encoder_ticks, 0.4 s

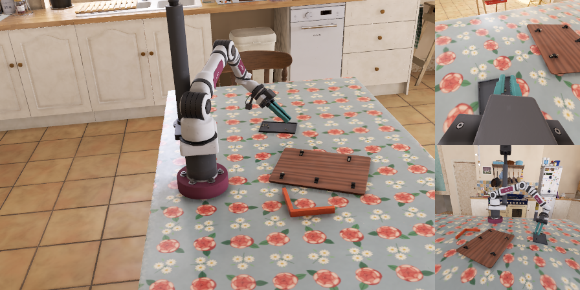R joints -68 67 68 -80 86 109, 347 361 56, 66 -45 -61, -56 -83 0, 11. Camera 45 -1306 819, 1 89 -46, 100 -4 -7
1272,2809,2824,1138,3028,3288,11

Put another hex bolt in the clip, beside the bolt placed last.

1267,2827,2811,1140,3028,3295,11
